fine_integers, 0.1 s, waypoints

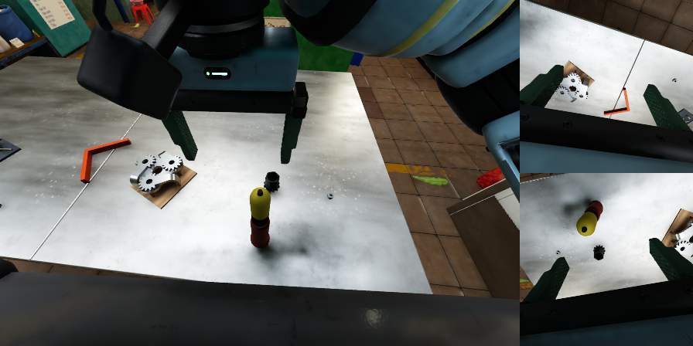R 363 39 290, 0 0 -100, 0 100 0, 110. L 292 406 315, 1 1 -100, 0 100 1, 110. Base. Camera 211 3 460, 57 3 -82, 5 -100 0
36347,3911,28975,-18,31411,-42,11000,29205,40558,31544,-37,31349,98,11000,0,0,0

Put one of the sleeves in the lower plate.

36347,3911,28975,-17,31411,-42,10200,29205,40558,31544,-37,31349,98,11000,0,0,0
